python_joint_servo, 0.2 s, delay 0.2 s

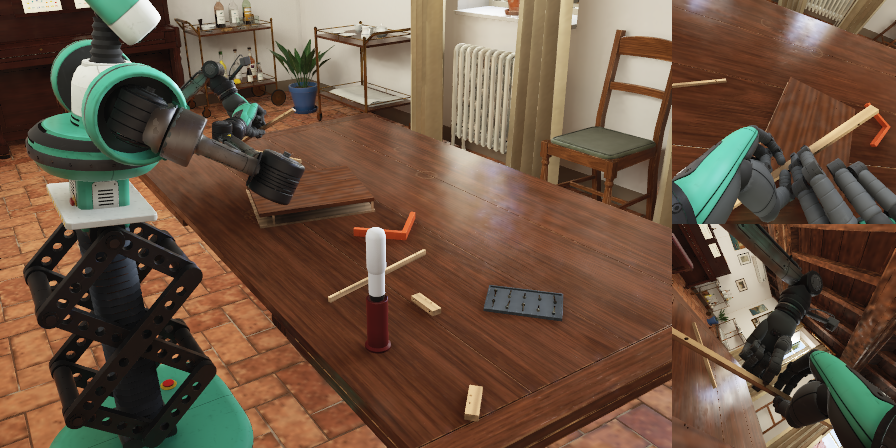R joints 66 24 -88 119 -26 -52 57, 456 161 204, 77 32 -56, 22 68 69, 5, tips 16 37 123, 24 57 125, 6 58 125, -10 41 60, -21 40 55. L joints 21 37 1 121 66 -99 73, 438 181 180, -23 -76 -61, -77 -24 59, 1, tips 18 -36 106, 19 -58 108, 6 -45 63, -10 -43 56, -22 -42 51. Torso joints 232. Base. Camera -226 -1484 706, 44 80 -41, 87 -50 -4
right.servo_j([1.147, 0.417, -1.542, 2.072, -0.459, -0.905, 0.991])
right.gripper.move(0.005)
right.move_thumb(0.016, 0.037, 0.123)
right.move_index(0.024, 0.057, 0.125)
right.move_middle(0.006, 0.058, 0.125)
right.move_ring(-0.010, 0.041, 0.060)
right.move_little(-0.021, 0.040, 0.055)
left.servo_j([0.372, 0.652, 0.009, 2.118, 1.152, -1.726, 1.269])
left.gripper.move(0.001)
left.move_thumb(0.018, -0.036, 0.106)
left.move_index(0.019, -0.058, 0.108)
left.move_middle(0.006, -0.045, 0.063)
left.move_ring(-0.010, -0.043, 0.056)
left.move_little(-0.022, -0.042, 0.051)
torso.move(0.232)
base.move(0.000, 0.000, 0.000)

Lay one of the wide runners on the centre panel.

right.gripper.move(0.003)
right.move_thumb(0.016, 0.039, 0.123)
right.move_middle(0.006, 0.057, 0.125)
right.move_ring(-0.010, 0.042, 0.060)
left.gripper.move(0.006)
left.move_thumb(0.018, -0.032, 0.106)
left.move_index(0.017, -0.062, 0.107)
left.move_ring(-0.010, -0.042, 0.057)
